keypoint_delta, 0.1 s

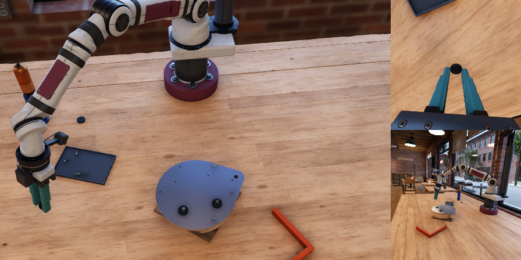R -364 898 521, -12 98 -17, 81 0 -59, 23. Camera 954, 0 77 64, 100 0 0

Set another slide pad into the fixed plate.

R535465505521501485486502515
